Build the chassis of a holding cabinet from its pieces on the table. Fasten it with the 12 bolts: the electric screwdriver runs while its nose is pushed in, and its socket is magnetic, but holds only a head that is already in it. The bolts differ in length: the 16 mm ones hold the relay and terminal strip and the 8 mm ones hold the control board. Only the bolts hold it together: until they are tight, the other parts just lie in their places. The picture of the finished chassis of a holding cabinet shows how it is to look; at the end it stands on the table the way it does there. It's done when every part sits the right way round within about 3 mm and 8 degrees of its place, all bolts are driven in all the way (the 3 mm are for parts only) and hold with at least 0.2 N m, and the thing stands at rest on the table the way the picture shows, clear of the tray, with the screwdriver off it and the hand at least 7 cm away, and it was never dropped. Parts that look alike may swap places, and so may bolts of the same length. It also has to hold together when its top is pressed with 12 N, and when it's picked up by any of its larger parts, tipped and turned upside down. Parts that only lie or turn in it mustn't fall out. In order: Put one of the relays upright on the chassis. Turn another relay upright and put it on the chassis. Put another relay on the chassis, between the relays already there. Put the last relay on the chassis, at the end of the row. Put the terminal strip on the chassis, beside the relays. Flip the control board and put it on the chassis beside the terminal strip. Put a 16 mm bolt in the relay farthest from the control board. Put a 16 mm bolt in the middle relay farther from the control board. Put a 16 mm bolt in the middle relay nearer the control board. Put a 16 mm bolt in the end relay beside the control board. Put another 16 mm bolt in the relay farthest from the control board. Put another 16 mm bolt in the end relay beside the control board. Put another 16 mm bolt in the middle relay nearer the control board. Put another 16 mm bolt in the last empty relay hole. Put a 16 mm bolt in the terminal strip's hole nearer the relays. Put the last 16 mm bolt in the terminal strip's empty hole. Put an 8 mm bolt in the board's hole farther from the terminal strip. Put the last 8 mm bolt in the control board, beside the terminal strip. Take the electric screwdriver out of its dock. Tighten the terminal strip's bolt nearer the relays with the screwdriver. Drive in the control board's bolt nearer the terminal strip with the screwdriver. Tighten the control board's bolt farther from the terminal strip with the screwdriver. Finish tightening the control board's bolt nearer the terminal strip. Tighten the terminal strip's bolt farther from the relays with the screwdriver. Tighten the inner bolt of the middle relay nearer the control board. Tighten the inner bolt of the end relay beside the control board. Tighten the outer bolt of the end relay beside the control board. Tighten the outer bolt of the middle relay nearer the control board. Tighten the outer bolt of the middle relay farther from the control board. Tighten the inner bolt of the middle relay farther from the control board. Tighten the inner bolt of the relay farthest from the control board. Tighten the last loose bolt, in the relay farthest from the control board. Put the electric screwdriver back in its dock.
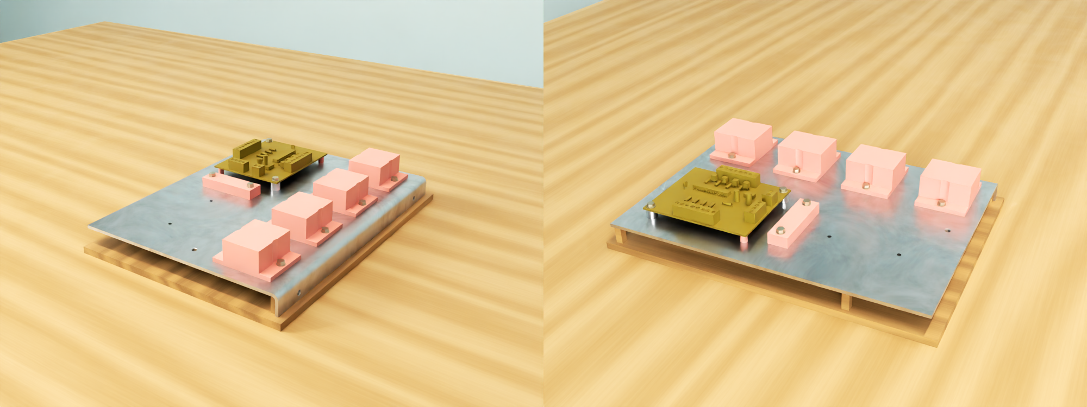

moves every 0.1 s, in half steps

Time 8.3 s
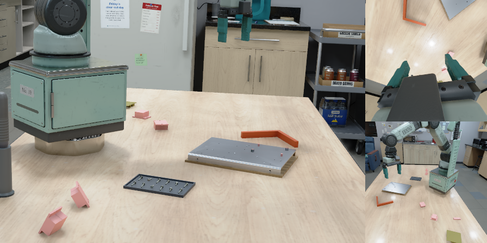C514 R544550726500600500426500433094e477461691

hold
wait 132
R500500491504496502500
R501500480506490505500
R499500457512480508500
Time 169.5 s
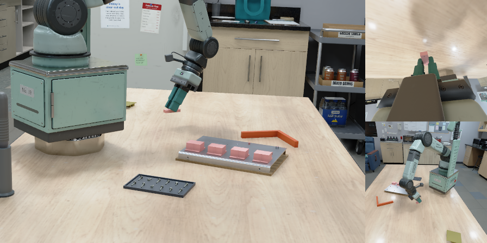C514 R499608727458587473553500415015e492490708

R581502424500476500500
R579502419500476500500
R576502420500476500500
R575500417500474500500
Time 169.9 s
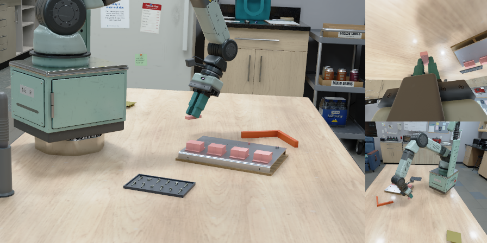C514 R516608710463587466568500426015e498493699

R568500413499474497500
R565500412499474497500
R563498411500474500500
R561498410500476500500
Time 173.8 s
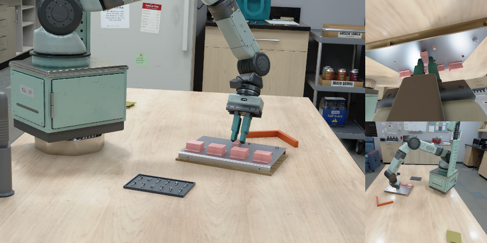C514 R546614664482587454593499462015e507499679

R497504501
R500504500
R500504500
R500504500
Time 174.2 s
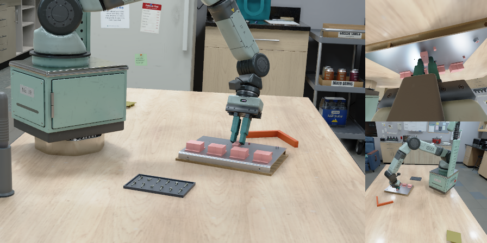C514 R546615664482587454592499462015e507499679

R500504500
R500504500
R500504500
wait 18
R500502500
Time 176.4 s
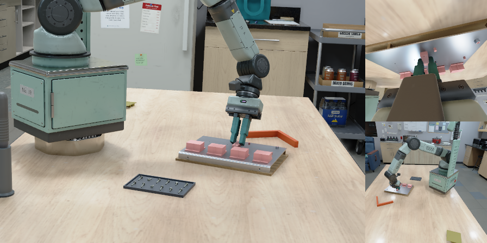C514 R546615664482587454592499462015e507500679

R500500500503500499514
R500500500503500499510
hold
hold
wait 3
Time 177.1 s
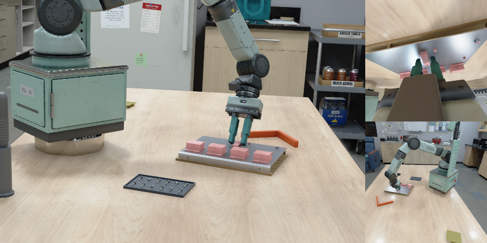C514 R546615664482587455592499462025e507499678

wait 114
R500498500
R500488500
R499474502
R494460521497506501500
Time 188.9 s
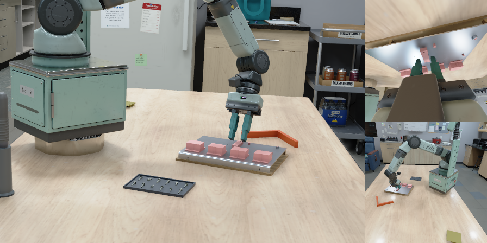C514 R545613664482587455592499462025e507497678

R487452547494514504540
R478462574491520504540
R469478592491526504540
R466490604490530506540
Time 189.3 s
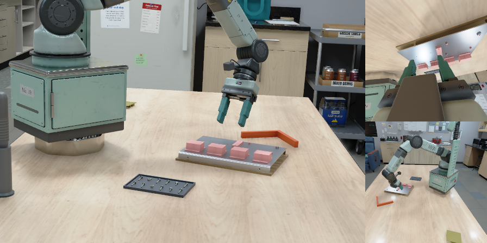C514 R540604681472584453584499446065e504496686

R463498605489530508528
R457502608491530509500
R455502603492528507500
R455504598491528509500
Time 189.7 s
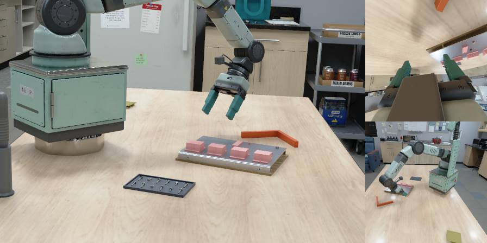C514 R531604705457578455571499429086e503505698

R453504597493530510500
R448504599493530510500
R446502598493528510500
R443500597495528511500
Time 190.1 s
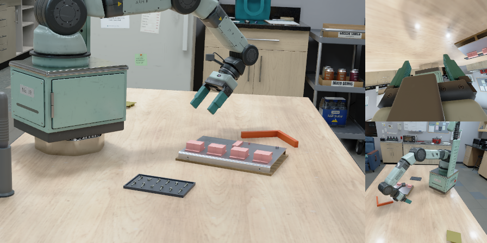C514 R520605727442572462553499415086e501516707

R441498591496528509500
R435498595497530510500
R432500596496530512500
R433500589496528512500
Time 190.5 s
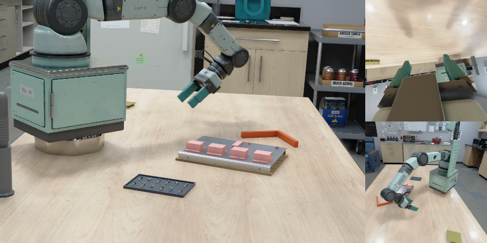C514 R506605748429566474533499406086e497522714

R427498588496528512500
R430496581499528511500
R429500583499528511500
R427500584499530511500
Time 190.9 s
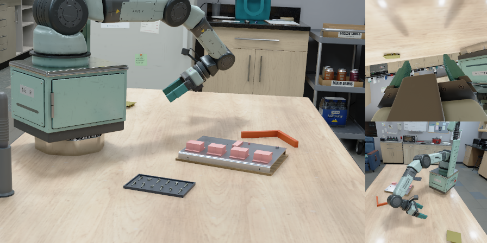C514 R490604767420559489513499401086e493525720

R426498581501530512500
R425498579501528512500
R419498576501528512500
R419500573501528512500
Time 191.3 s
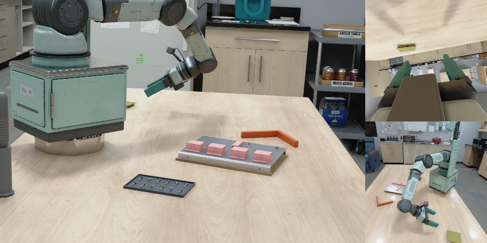C514 R473604784415552507491499400086e490525723

R419500573502528510500
R415506571504530511500
R418512566504530511500
R427526557504524509500
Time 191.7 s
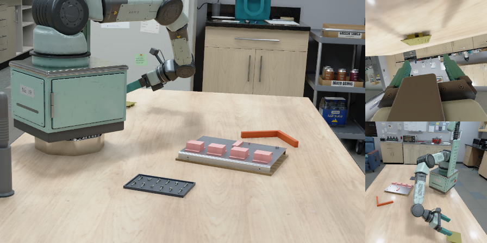C514 R454606800414544526471499404086e487524726

R439534546504520506500
R462536528503514504500
R487532512
R498520504
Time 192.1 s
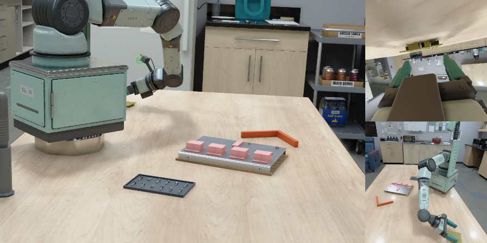C514 R447613805415541533463500407086e485531728

hold
hold
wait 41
R500502500
R498510499
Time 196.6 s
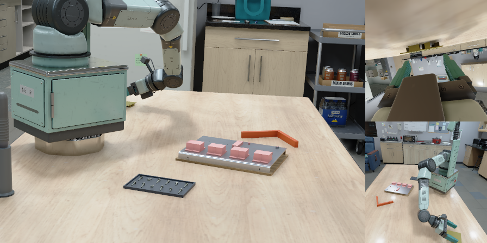C514 R448613805415542533463500407086e485532729

R497520501
R497524501
R500524500
R500518500
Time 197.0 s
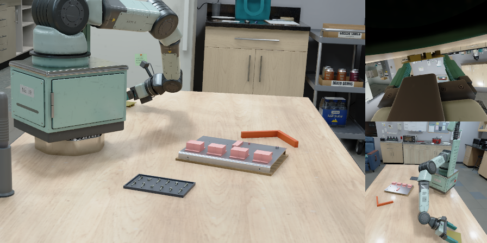C514 R447618805415542533463500407086e484536729

R500510500500502500475
hold
hold
hold
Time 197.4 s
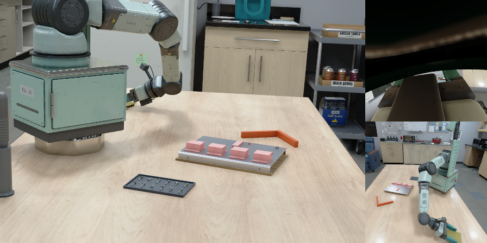C514 R447619805416542534463500407072e484537729

hold
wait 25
R500490500
R500476500
R513460496490498493500
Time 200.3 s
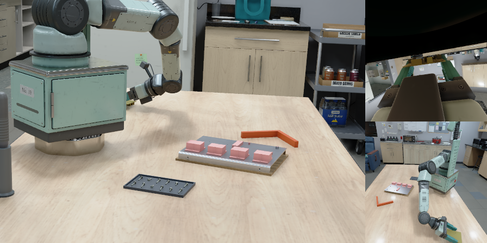C514 R447617805416542534462500407071e485535729

R533446488479498483500
R556446477465498471500
R578458465450498461500
R590470458443502458500
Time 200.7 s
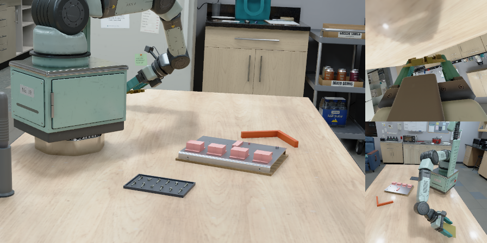C514 R458606800426564519462484409071e481515731

R599480454440504454500
R603494446441506457500
R605498443443508458500
R607500439443510458500e485530517
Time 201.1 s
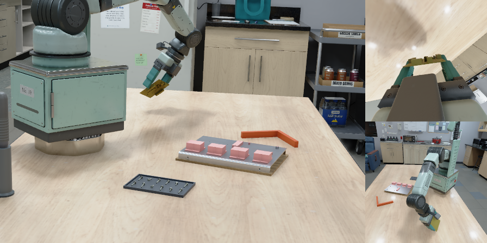C514 R481603789451586489448460424071e472510736

R600502438448510461500
R599504431452510462500
R597504428457510465500
R594502429463510466500
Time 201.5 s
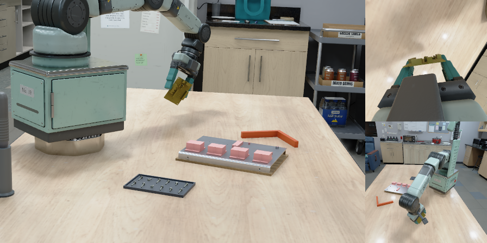C514 R503603774473588460430454445071e472519738

R594500429469510469500
R591500429474510471500
R591502425476510472500
R590504424481508475500
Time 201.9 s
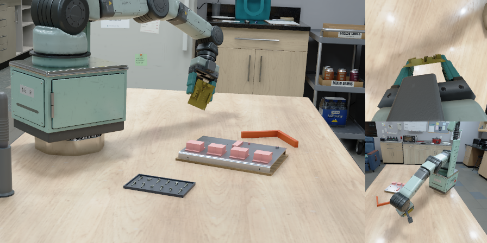C514 R523603758488582444417461461071e477527735

R588502423487506478500
R586500422491506478500
R581498424496506478500
R575498421502504479500
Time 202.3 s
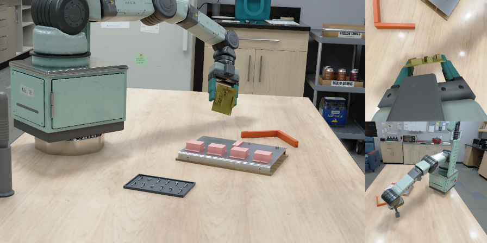C514 R542603740498578438409473468071e483526730

R572500420506502479500
R570502419511502479500
R567504420514502480500
R563512424518502482500
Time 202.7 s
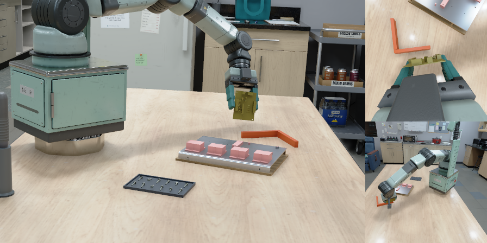C514 R557604722510582444405490469071e487515725

R554524437519502485500
R536532460512502490500
R515540483504500496500
R503534499
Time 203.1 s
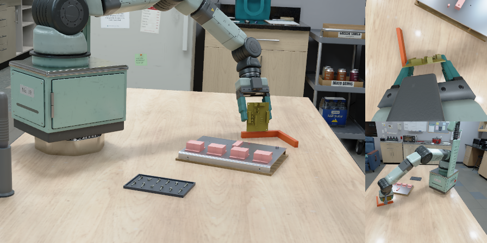C514 R565610712515586451405500470071e491514720

R500524500
R499512502
R499504502
hold
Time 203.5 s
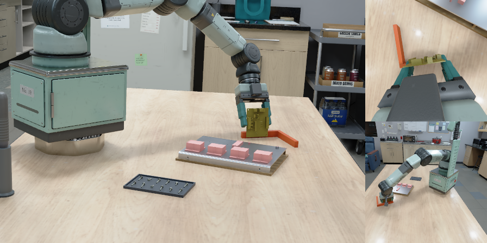C514 R565614712516586451405500469071e492517720

hold
hold
R500500500
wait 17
R497502501
R496502503
R498502504
R500504500
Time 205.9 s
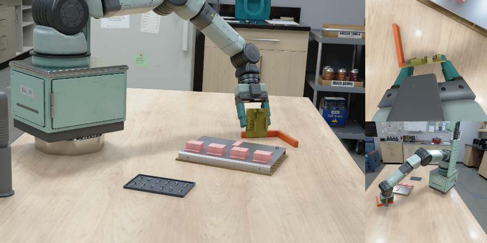C514 R564614713516586451405500469071e492517721

R500504500
R500504500
hold
R500504500
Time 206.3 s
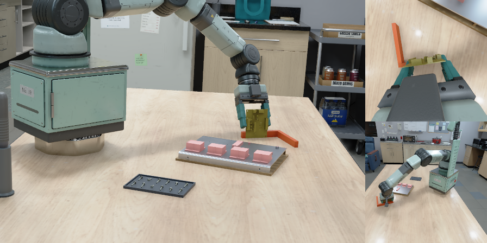C514 R564615713516586451405500469071e492518721

hold
hold
R500504500502500501500
hold
hold
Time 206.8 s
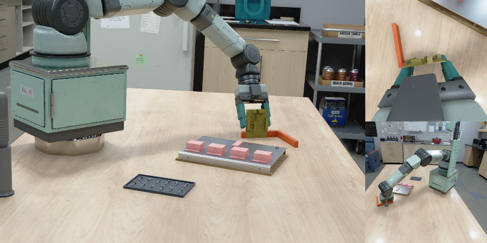C514 R564615713515586451405499469071e492518720

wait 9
R498500499
R498498499
R500498500501498498500
R500500500
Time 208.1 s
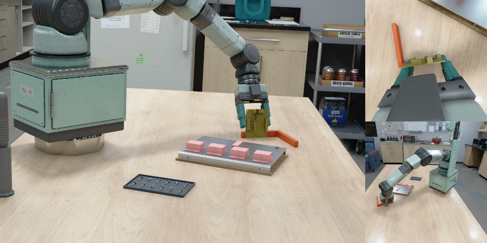C514 R564615713516586452405500469071e492517721

R500502500
R500504500
hold
hold
R500506500
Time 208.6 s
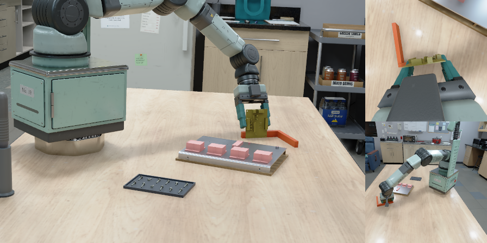C514 R564615713516586451405500469071e491517721

hold
hold
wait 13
R498502499
R498500499
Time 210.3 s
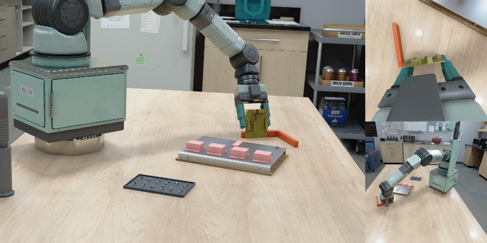C514 R564615713516586452405500468071e491517721

R500498500502500501500
hold
R503500499
R501504498
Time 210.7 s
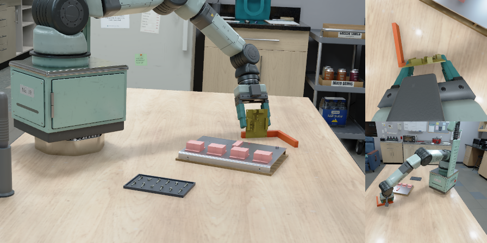C514 R564615713516586452405500469071e492517721

R500504500
R499504502
hold
hold
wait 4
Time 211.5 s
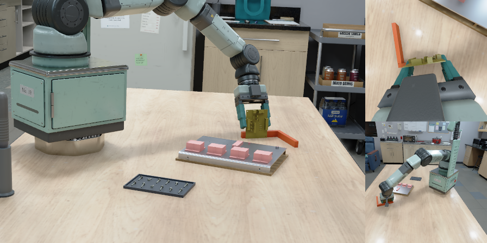C514 R564615713516586452405500469071e492517721

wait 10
R500502500
R500500500502500501514
R500500500502500501511
hold
hold
